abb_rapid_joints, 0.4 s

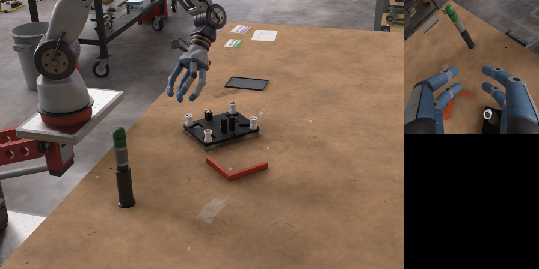R joints -22 24 121 -41 71 -92, 689 -9 210, -13 -72 -68, -80 48 -36, 43, tips 19 -31 146, 18 27 146, -18 28 146, -18 -28 146. Torso joints 375. Base. Camera 1272 -1524 928, -29 84 -46, 95 31 -4
MoveAbsJ [-21.7,24.2,120.7,-40.9,70.7,-91.9], vmax, fine, tool0;
g_MoveTo 42.6;
Set_thumb [18.6,-31.2,146.1];
Set_index [18.4,27.4,146.3];
Set_middle [-18.4,27.8,146.1];
Set_ring [-18.4,-27.6,146.2];
Set_torso [375.2];
Set_base [0.0,0.0,0.0];

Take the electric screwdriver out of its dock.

MoveAbsJ [-7.0,13.9,125.4,-34.9,60.5,-98.5], vmax, fine, tool0;
g_MoveTo 46.0;
Set_thumb [18.6,-31.0,146.8];
Set_index [18.4,31.4,147.1];
Set_middle [-18.4,31.1,145.9];
Set_ring [-18.4,-30.7,146.0];
